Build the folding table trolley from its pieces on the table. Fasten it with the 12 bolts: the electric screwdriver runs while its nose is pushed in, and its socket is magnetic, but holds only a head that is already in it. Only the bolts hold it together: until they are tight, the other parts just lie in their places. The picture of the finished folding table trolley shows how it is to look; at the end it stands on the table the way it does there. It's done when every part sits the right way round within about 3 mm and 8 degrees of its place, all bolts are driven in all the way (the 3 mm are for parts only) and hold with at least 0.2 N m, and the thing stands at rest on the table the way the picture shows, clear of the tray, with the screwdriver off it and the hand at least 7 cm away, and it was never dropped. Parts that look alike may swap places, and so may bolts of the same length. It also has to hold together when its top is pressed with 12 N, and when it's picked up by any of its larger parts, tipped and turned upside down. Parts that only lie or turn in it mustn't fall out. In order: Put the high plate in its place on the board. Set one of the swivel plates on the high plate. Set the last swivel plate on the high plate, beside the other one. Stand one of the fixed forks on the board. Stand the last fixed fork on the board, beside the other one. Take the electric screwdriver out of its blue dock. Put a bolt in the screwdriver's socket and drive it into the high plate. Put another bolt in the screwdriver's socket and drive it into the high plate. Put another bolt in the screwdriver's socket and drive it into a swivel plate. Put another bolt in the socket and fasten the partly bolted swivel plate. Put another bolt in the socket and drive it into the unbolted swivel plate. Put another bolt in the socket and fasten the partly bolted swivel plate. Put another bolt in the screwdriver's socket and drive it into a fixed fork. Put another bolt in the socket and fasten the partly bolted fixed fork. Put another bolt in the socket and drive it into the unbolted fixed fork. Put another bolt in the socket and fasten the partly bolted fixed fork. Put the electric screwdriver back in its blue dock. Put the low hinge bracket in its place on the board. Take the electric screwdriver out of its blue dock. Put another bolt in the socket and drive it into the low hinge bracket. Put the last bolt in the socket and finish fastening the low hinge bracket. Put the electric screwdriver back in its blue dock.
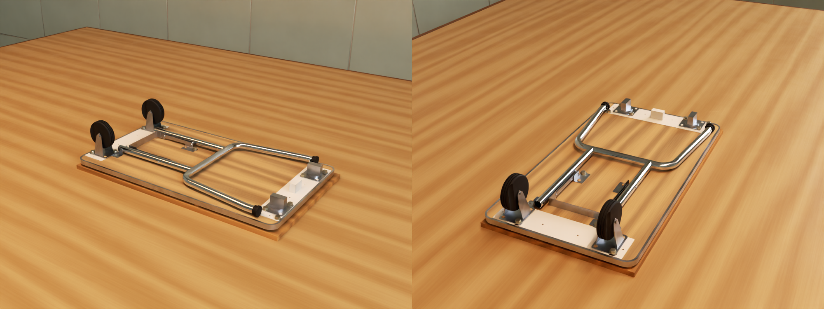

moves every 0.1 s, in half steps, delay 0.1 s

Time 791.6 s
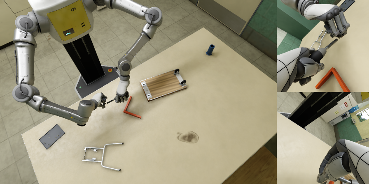C561 R428760372537593502491501600000t519545622i520556624m507547574r489544566e334698362 L464756380523597489542500591000t525418621i525417600m506447587r488460578e513675475

Rt500503499
Rt500503499
Rt500503499
Rt500503499
Rt500503499
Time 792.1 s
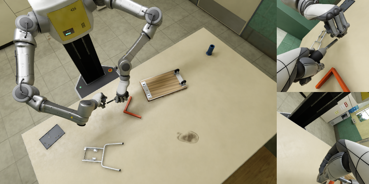C561 R428760372537593502491501600000t519545623i520556624m507547574r489544566e334698362 L464756380523597489542500591000t525418621i525417600m506447587r488460578e513675475

Rt500503498
Rt500503498
Rt500503499
Rt500503499
Rt500503499
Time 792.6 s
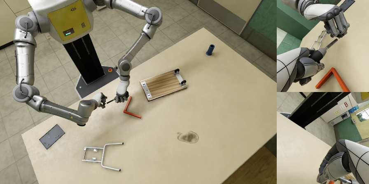C561 R428760372537593502491501600000t519545623i520556624m507547574r489544566e334698362 L464756380523597489542500591000t525418621i525417600m506447587r488460578e513675475

Rt500503499
Rt500503499
Rt500503499
Rt500503498
Rt500503498
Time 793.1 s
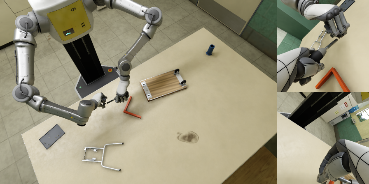C561 R428760372537593502491501600000t519545623i520556624m507547574r489544566e334698362 L464756380523597489542500591000t525418621i525417600m506447587r488460578e513675475

Rt500503499
Rt500503499
Rt500503499
Rt500503499
Rt500503499
Rt500503499
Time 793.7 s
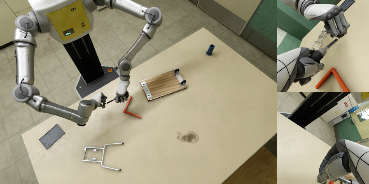C561 R428760372537593502491501600000t519545623i520556624m507547574r489544566e334698362 L464756380523597489542500591000t525418621i525417600m506447587r488460578e513675475

Rt500503498
Rt500503498
Rt500503499
Rt500503499
R503496502t500503499
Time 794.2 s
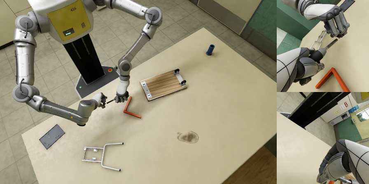C561 R428760372537593502491501600000t519545623i520556624m507547574r489544566e334698362 L464756380523597489542500591000t525418621i525417600m506447587r488460578e513675475

R507494500t500503499
R508494498t500503499
R506496499499500502500t500503499
R504496500t500503498
R503494502t500503498
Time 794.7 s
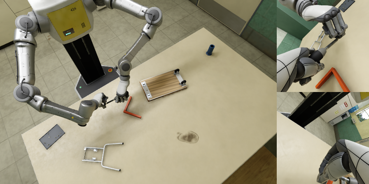C561 R429760372536593502491501600000t519545623i520556624m507547574r489544566e336698362 L464756380523597489542500591000t525418621i525417600m506447587r488460578e513675475

Rt500503499
R502496504t500503499
Rt500503499
R501496503t500503499
R500494504t500503499
